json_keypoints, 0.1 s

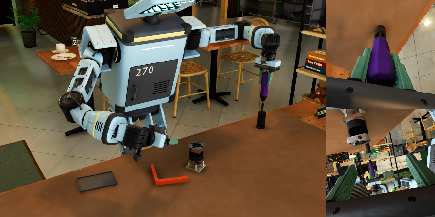R 481 -170 185, -37 82 -43, -91 -41 0, 84. L 356 486 252, 1 -3 -100, -97 -26 0, 32. Camera 1559 -826 870, -78 47 -40, 52 86 -1
{"right": {"points": [525.2, -268.6, 237.1, 528.4, -148.7, 185.0, 433.7, -191.2, 184.9]}, "left": {"points": [355.6, 489.0, 372.2, 331.0, 478.8, 252.3, 381.7, 492.4, 252.2]}}

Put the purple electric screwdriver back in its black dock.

{"right": {"points": [525.4, -268.3, 237.2, 528.5, -148.5, 184.9, 433.8, -191.0, 184.9]}, "left": {"points": [353.7, 491.4, 368.1, 332.0, 482.6, 248.2, 376.6, 494.6, 248.1]}}
